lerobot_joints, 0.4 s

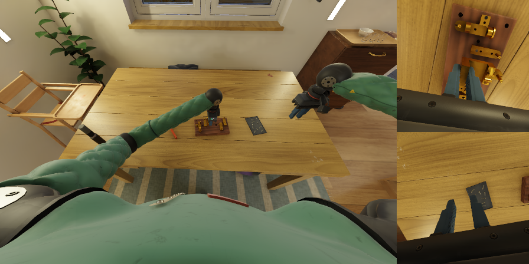R joints 56 81 -64 127 -99 86 -141, 561 -449 269, 0 1 -100, -11 99 1, 26. L joints 39 18 -59 107 44 -109 162, 633 -53 95, 0 0 -100, 100 8 0, 12. Torso joints 778. Camera 132 -3 764, 54 3 -84, 4 -100 0
{"right_j1.pos": 56.1, "right_j2.pos": 81.4, "right_j3.pos": -64.3, "right_j4.pos": 127.4, "right_j5.pos": -98.7, "right_j6.pos": 86.1, "right_j7.pos": -141.1, "right_grip.pos": 24, "left_j1.pos": 39.0, "left_j2.pos": 18.4, "left_j3.pos": -59.2, "left_j4.pos": 107.0, "left_j5.pos": 44.4, "left_j6.pos": -108.8, "left_j7.pos": 161.8, "left_grip.pos": 11, "t1.pos": 778.4}

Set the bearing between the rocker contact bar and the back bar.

{"right_j1.pos": 56.2, "right_j2.pos": 81.4, "right_j3.pos": -64.2, "right_j4.pos": 127.4, "right_j5.pos": -98.6, "right_j6.pos": 86.2, "right_j7.pos": -141.1, "right_grip.pos": 24, "left_j1.pos": 38.2, "left_j2.pos": 17.6, "left_j3.pos": -60.4, "left_j4.pos": 104.5, "left_j5.pos": 42.8, "left_j6.pos": -106.6, "left_j7.pos": 162.5, "left_grip.pos": 0, "t1.pos": 777.4}
